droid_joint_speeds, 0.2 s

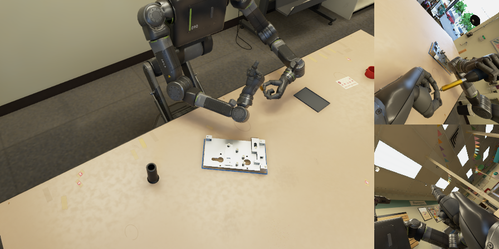R joints 36 -1 -30 63 146 -93 -14, 371 44 260, -87 31 37, 48 64 59, 0, tips 67 94 79, 22 33 69, 5 28 64, -11 25 60, -27 39 73. L joints 19 36 -22 88 111 -68 21, 414 121 87, -47 -88 -9, -84 42 34, 0, tips 18 -38 106, 19 -52 108, 7 -43 69, -10 -41 62, -22 -40 55. Torso joints 272. Base. Camera 1072 -720 1057, -54 35 -77, 54 84 0

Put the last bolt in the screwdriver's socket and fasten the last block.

[0.00, 0.00, 0.00, 0.00, 0.00, 0.00, 0.00, 1.00, 0.000, 0.000, 0.000, 0.000, 0.000, 0.000, 0.000, 0.000, 0.000, 0.000, 0.000, 0.000, 0.000, 0.000, 0.000, -0.01, 0.00, -0.01, 0.04, -0.01, 0.02, 0.03, 1.00, 0.000, 0.000, 0.000, 0.000, 0.000, 0.000, 0.000, 0.000, 0.000, 0.000, 0.000, 0.000, 0.000, 0.000, 0.000, 0.000, 0.000, 0.000, 0.00]
